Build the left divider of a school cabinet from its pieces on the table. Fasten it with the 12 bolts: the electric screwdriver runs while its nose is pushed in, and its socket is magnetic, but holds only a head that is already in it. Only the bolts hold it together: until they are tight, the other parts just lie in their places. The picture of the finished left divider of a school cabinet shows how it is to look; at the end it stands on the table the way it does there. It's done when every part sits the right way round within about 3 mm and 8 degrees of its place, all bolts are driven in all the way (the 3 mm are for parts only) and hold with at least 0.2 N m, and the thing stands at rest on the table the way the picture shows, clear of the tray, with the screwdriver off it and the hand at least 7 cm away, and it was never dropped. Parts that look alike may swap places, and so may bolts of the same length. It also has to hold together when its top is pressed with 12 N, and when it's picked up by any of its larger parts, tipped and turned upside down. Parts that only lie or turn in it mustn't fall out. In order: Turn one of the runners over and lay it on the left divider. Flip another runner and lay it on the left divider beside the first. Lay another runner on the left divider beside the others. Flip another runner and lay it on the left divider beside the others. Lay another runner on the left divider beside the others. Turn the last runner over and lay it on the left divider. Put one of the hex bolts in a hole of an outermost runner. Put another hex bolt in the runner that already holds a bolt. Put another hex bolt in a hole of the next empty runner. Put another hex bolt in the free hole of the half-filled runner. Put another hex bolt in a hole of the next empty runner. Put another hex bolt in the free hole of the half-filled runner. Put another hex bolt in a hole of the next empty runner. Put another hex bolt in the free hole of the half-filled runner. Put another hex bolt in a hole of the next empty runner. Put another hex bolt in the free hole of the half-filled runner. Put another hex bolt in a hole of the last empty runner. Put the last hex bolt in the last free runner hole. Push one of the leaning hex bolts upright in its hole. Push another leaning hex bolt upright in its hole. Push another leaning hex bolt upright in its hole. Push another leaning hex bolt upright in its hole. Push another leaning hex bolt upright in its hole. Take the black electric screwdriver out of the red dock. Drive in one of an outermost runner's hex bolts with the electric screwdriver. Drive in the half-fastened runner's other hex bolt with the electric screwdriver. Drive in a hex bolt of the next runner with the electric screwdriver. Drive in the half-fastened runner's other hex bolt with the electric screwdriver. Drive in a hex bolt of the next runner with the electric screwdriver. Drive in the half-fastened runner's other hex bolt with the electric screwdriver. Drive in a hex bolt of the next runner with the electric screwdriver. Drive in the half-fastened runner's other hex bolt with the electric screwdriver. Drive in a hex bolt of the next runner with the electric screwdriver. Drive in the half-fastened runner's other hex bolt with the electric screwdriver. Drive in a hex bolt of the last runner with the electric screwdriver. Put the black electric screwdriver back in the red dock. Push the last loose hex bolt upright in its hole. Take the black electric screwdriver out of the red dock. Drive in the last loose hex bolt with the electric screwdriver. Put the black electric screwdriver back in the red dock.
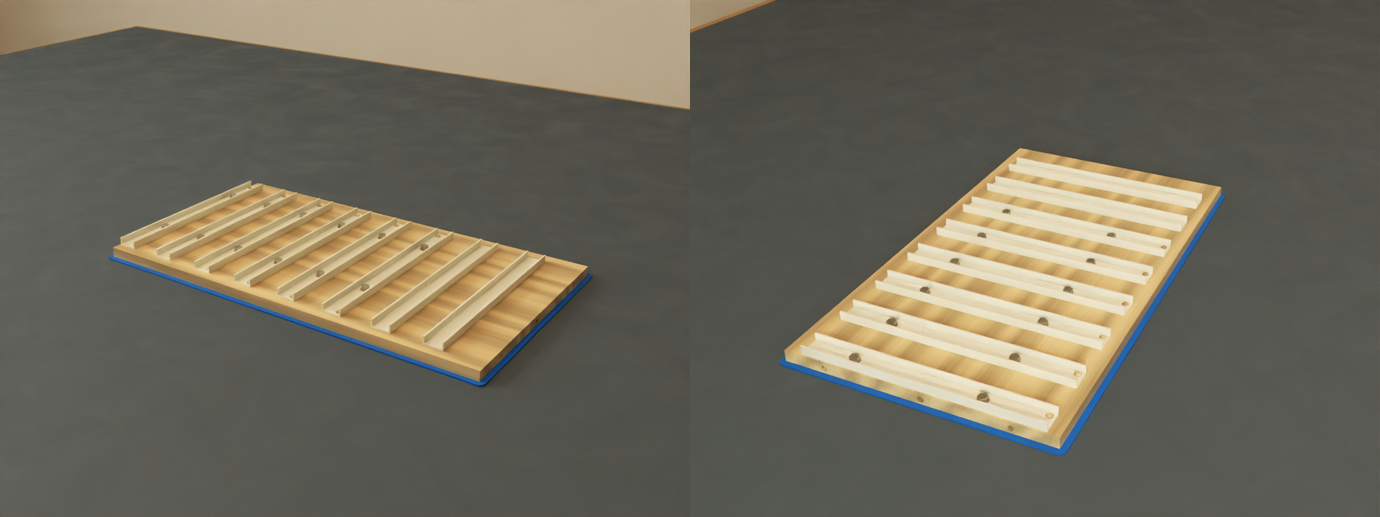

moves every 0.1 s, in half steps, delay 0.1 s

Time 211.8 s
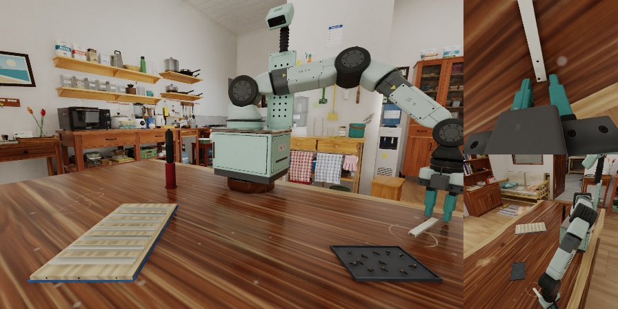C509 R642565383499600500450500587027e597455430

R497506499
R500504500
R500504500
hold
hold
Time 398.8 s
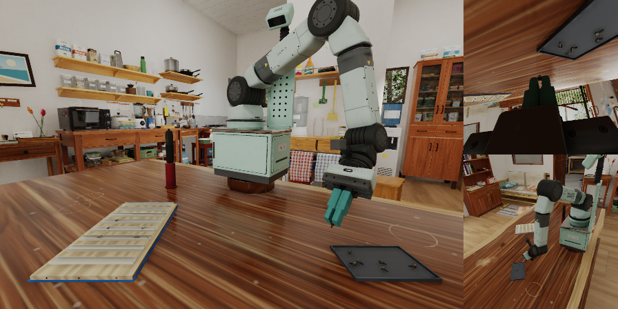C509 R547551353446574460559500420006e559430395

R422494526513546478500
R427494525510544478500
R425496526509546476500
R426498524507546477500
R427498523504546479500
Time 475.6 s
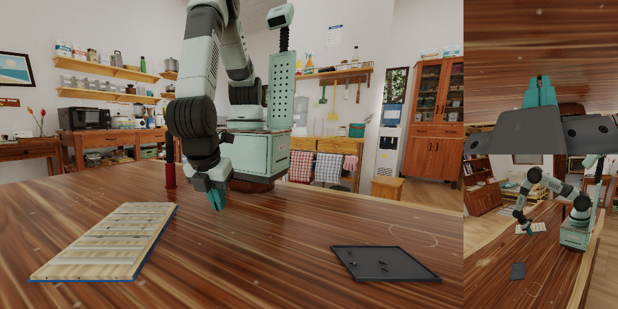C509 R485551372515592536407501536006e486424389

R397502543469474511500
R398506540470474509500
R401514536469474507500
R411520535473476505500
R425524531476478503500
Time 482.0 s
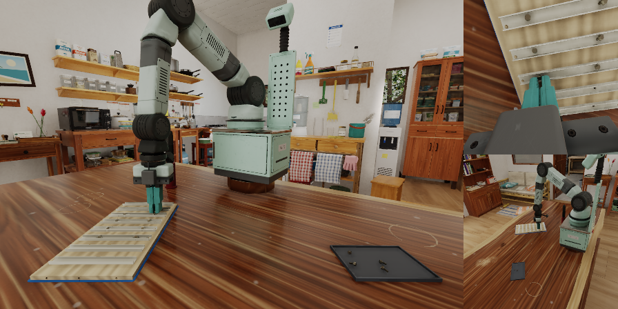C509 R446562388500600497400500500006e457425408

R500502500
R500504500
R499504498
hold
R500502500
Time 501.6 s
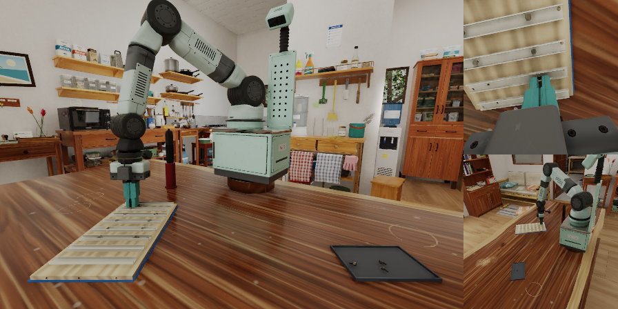C509 R425562397500600497400500500006e445427420

hold
hold
hold
R501502502
R501504502
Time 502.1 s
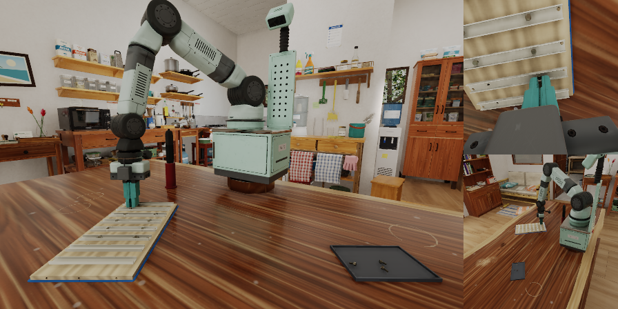C509 R425562397500600497400500500006e445427420

R501504502
R500504500
hold
hold
hold
hold
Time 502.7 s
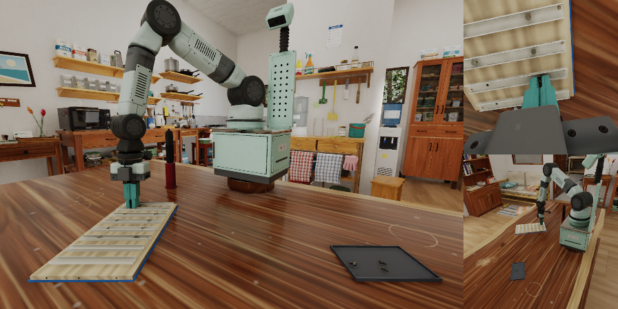C509 R425563397500600497400500500006e445428420

hold
hold
hold
hold
hold
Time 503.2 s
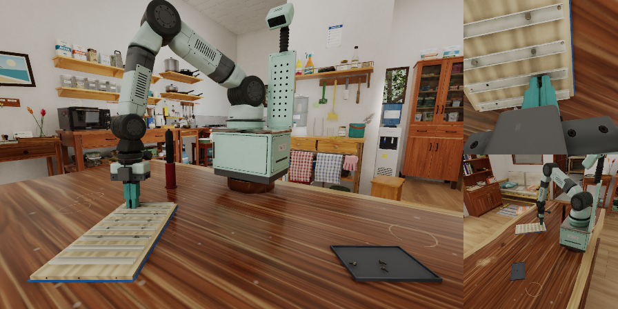C509 R425563397500600497400500500006e445428420

hold
hold
hold
hold
hold
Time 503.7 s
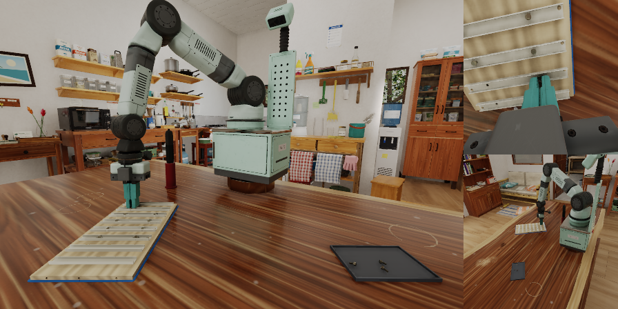C509 R425563397500600497400500500006e445428420

hold
R500502500500500500523
hold
hold
hold
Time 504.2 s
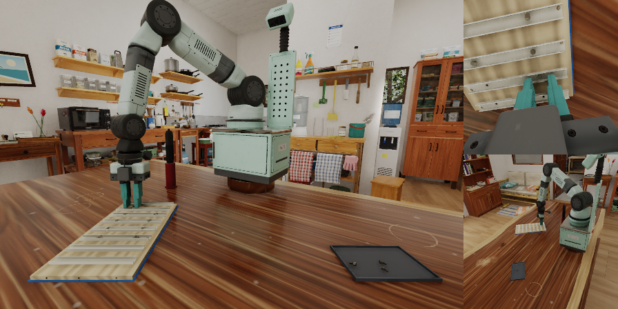C509 R425563397500600497400500500029e444428420

hold
hold
R502500499
R502494499
R508482490500504500500
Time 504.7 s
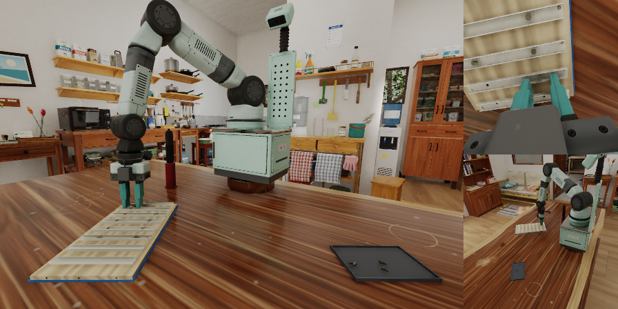C509 R425562397500600497400500500029e445427420

R520472479500512500500
R536468462500522500500
R550468447500532500500
R560470433500540500500
R570472430500544500500
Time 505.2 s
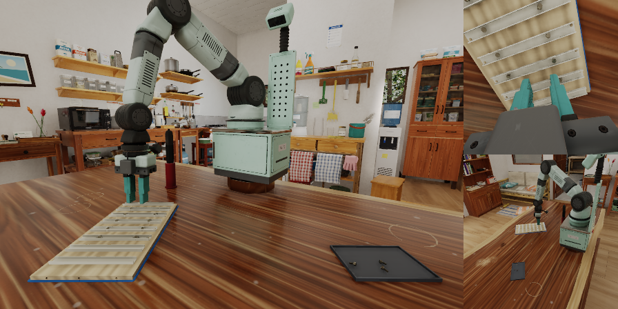C509 R434555388499600497402500519029e453422415

R577478430500546500500
R583486432499548498500
R589490430499550498500
R588490433500550500500
R592490435500548500500
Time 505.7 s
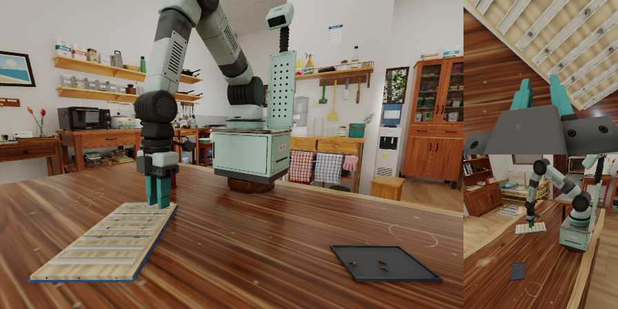C509 R459550367498600497423500564029e479417397

R599492440500548500500
R601494444500550500500
R601496446500550500500
R595500452500550500500
R600506456500550500500
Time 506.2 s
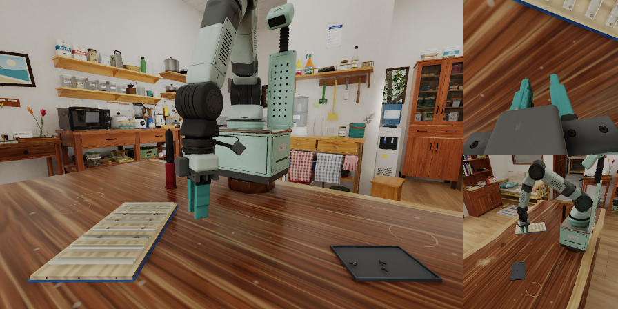C509 R486549352497600499461500592029e507419388

R601508463500550500500
R601508463500550500500
R603508462500550500500
R602506464500548500500
R600508468500548500500
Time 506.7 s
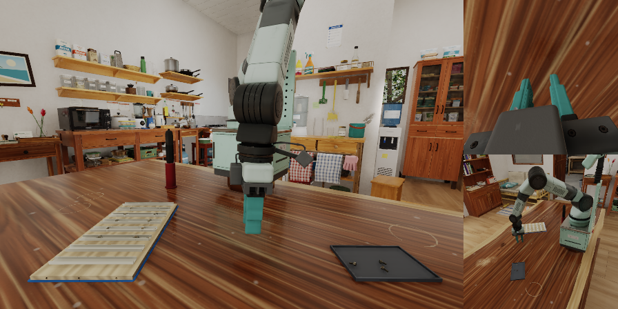C509 R514551342497600501506500600029e534426386

R600510472498548501500
R604514475498548501500
R602518479500548500500e582546516
R604524482500546500500
R607528487500544500500
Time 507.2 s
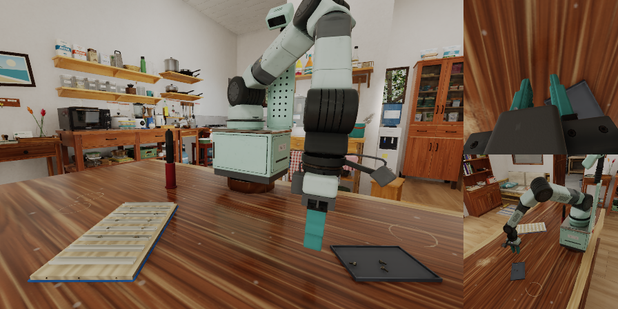C509 R542555336497600502549500587029e557438390

R590530490499538498500
R570528493499530498500
R546522496500520500500
R523516500500510500500
R507510500
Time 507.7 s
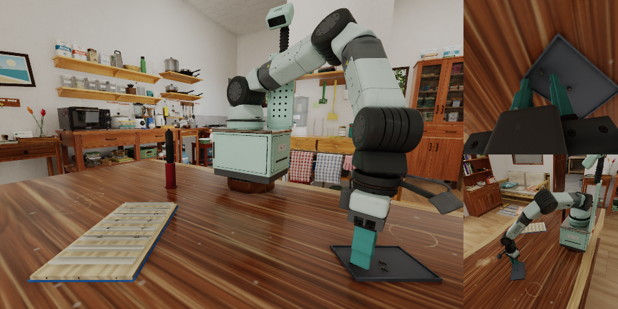C509 R558561334497600503568500573029e566447392

R502504499500502500500
hold
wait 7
R500500500500500500483
R500502500
R500504500
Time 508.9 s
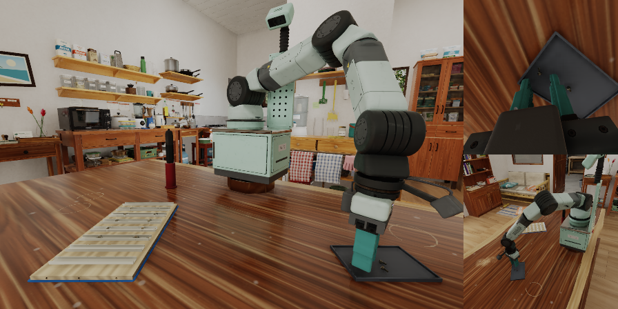C509 R558562334497600503569500572029e566448392

R500506500
R500506500
R501506502
R501506502
R501506502
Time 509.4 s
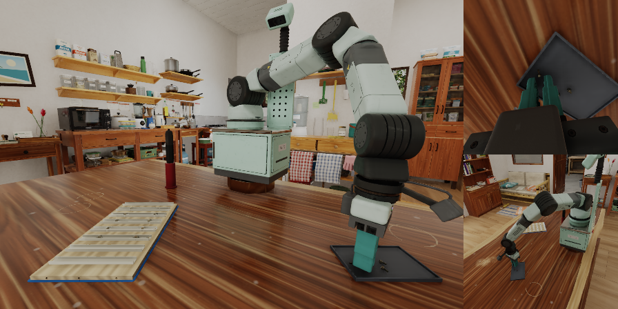C509 R559564334497600503569500572012e566449392

R501506502
R500506500
hold
R498502501
R498502501
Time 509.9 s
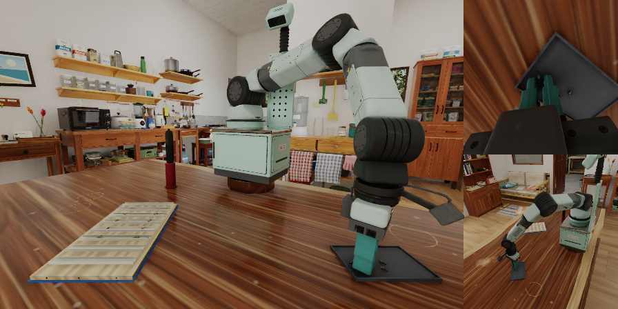C509 R559565334497600503569500572012e566450391

hold
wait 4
R500500500499500498495
hold
hold
hold
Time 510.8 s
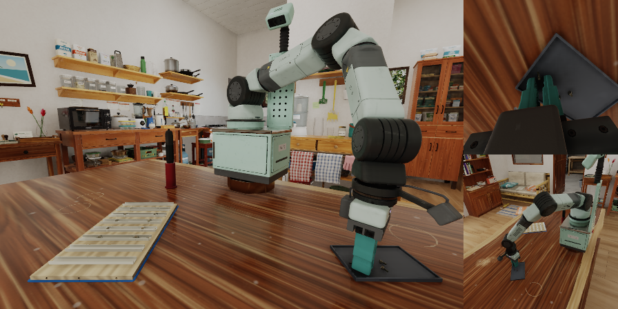C509 R558565334498600502569500572012e566449391

hold
hold
hold
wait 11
R499498498
R497492499
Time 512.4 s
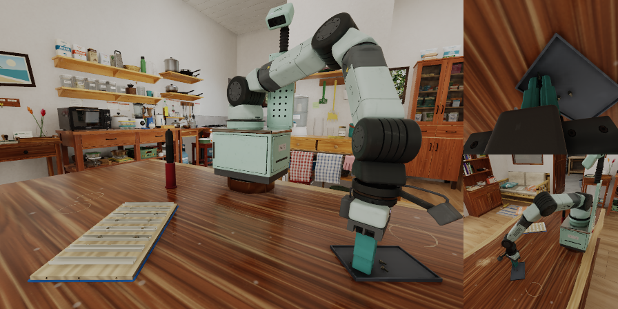C509 R558565334498600502569500572007e566449391

R486482499498494501500
R468476498497486499500
R445472491498476497500
R427472488497468495500
R413476487497460495500
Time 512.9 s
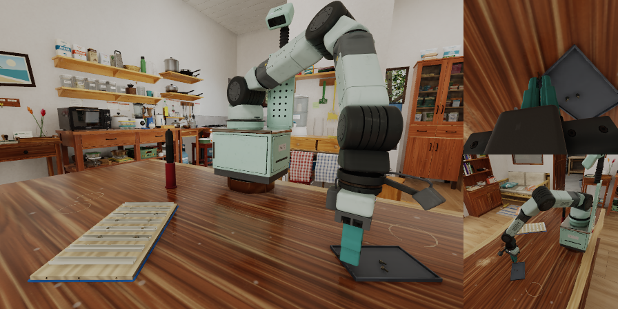C509 R549559333499600500559500581007e561444390

R403480490498456492500
R402482496497454490500
R407482505495454487500
R408484511496452486500
R412488513498452485500e392480488
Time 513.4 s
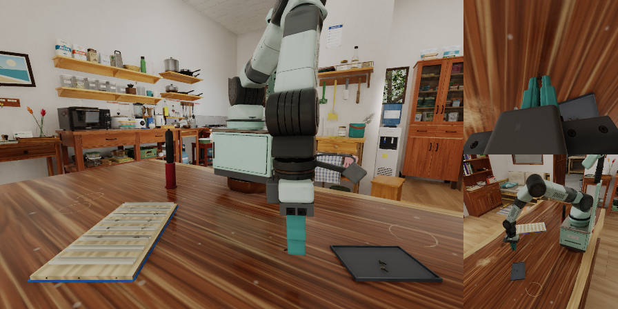C509 R522554332510599498516500599007e530431382

R417492517500452481500
R417494522502454480500
R418494526502454480500
R424494532504454479500
R427496537505454478500
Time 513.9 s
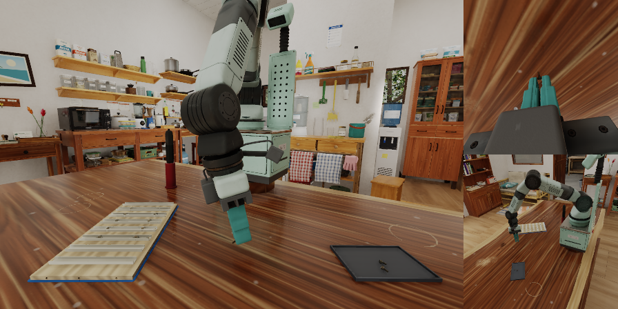C509 R500552339527596508473500596007e503431381

R428496539510454478500
R431496541513456478500
R435498544513458478500
R435500551514458477500e454544497
R440500555518458480500
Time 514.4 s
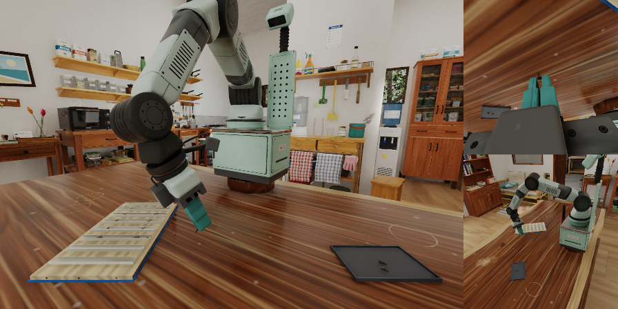C509 R483551349538588528440500580007e487438381

R441500561521458480500
R443502565524458481500
R444502566525460483500
R444500571527460484500
R446500572528462485500
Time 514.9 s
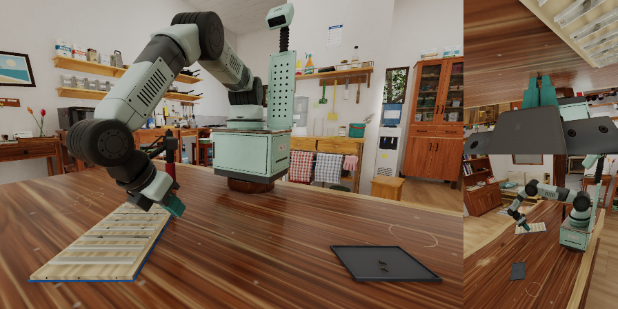C509 R467551366535572560414500551007e479451380

R447502574529460487500
R448506576532460490500
R452508575533462492500
R454512572532464495500
R460516561527468498500
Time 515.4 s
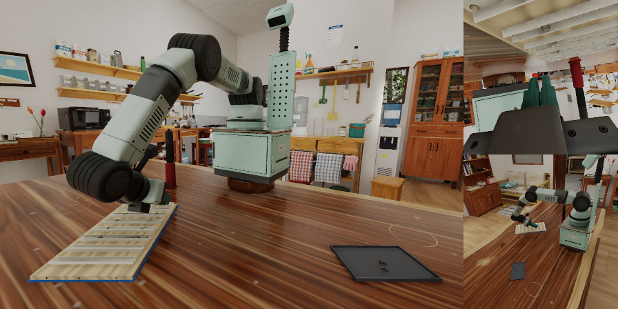C509 R451553388512546588401500514007e477465379

R469520549522476498500
R477518532516484500500
R487516517507490500500
R495514508
R500510500
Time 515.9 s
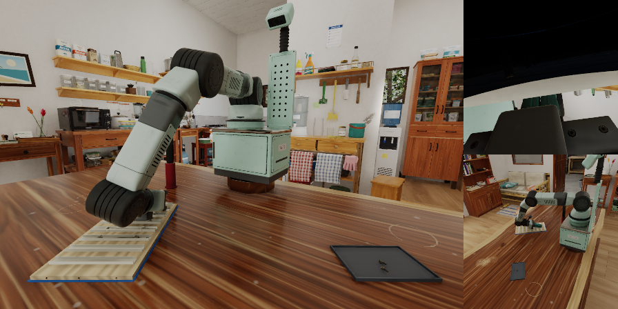C509 R446557396500534594400500500007e478472378

R499506498
R500504500
hold
R500502500
hold
hold
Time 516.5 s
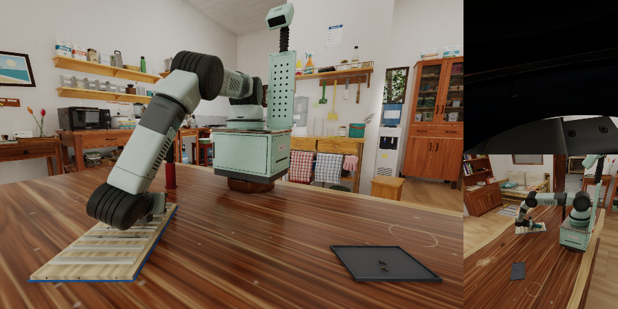C509 R446558396500535594400500500007e478473378

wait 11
R501502502
hold
R501502502
R500502500
R498502501
hold
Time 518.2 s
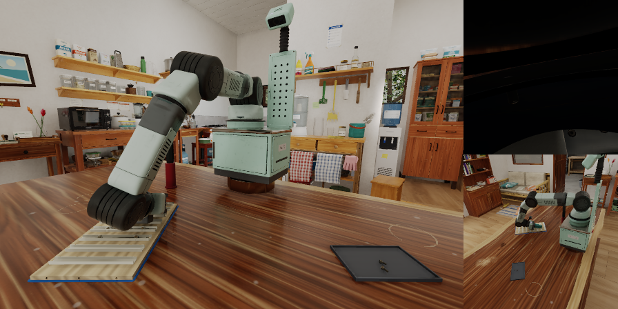C509 R446559396500535594400500500007e478473378

R498502501
R500502500
hold
R499502498
R499504498
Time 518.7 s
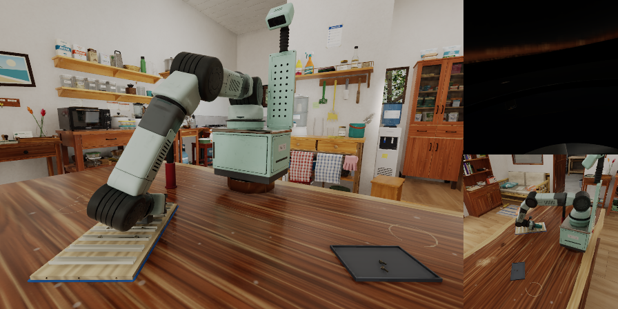C509 R446559396500535594400500500007e478474378

hold
hold
hold
hold
hold
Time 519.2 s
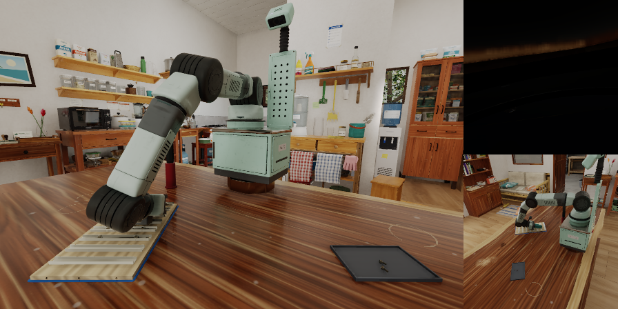C509 R446559396500534594400500500007e478474378

hold
R502500499
R502498499
hold
hold
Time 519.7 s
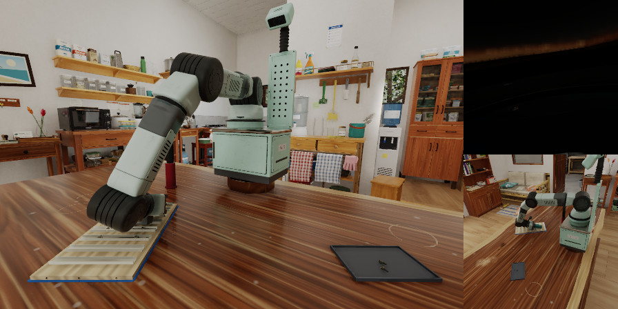C509 R446559396500535594400500500007e478474378

hold
hold
R499502498
hold
hold
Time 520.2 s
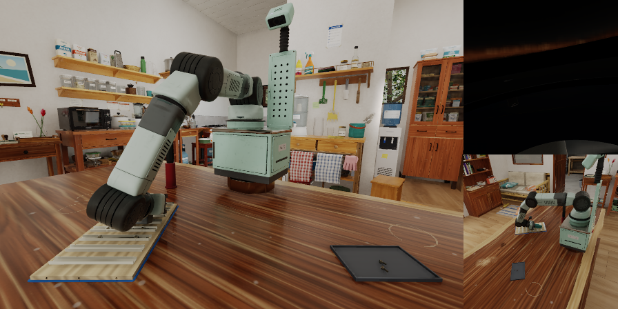C509 R446559396500535594400500500007e478474378

R498500501
hold
R501502502
hold
hold
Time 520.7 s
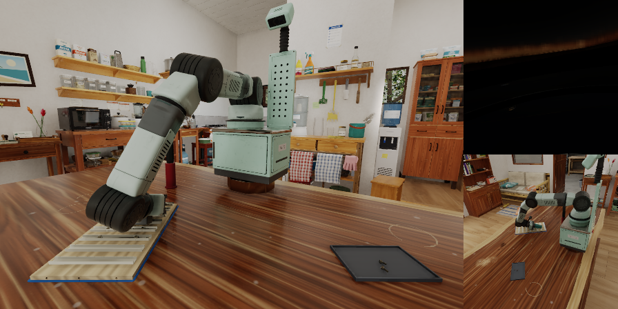C509 R446559396500535594400500500007e478474378

hold
hold
hold
hold
R502502499
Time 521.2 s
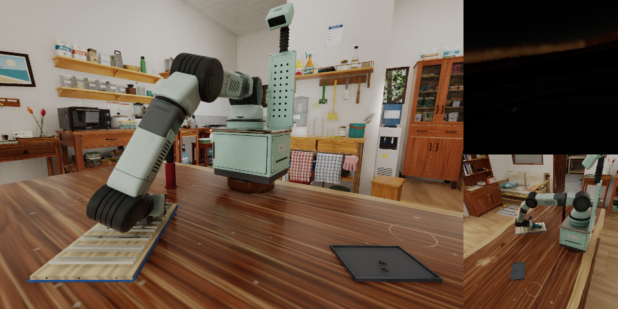C509 R446559396500535594400500500007e478474378

R502504499
hold
R501502502
R501502502
hold
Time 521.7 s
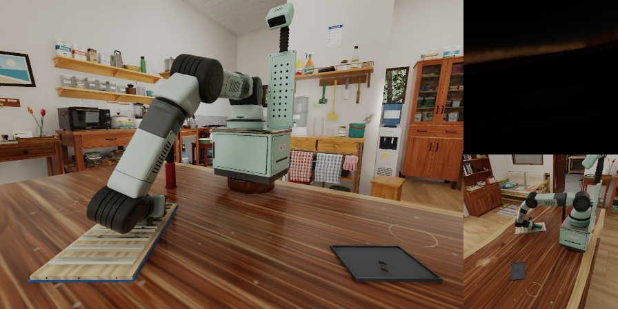C509 R446560396500535594400500500007e478475378

hold
hold
hold
hold
hold
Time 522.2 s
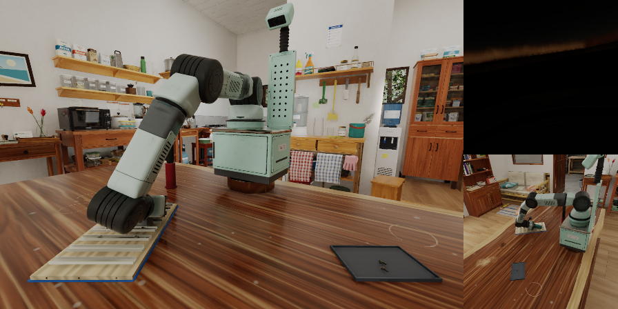C509 R446560396500535594400500500007e478475378

hold
R501502502
hold
hold
hold
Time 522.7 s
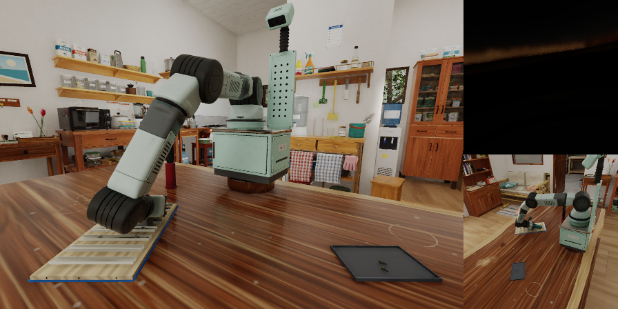C509 R446560396500535594400500500007e478475378

hold
hold
hold
hold
R501500502
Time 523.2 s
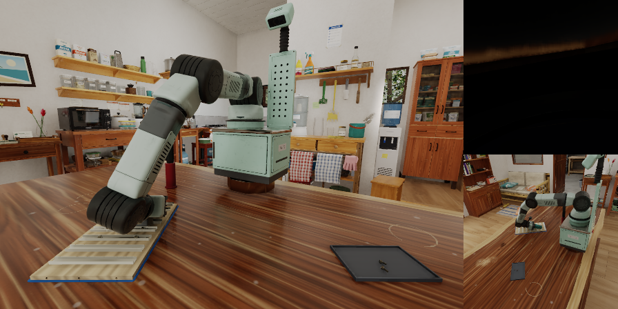C509 R446560396500535594400500500007e478475378

hold
hold
hold
hold
hold
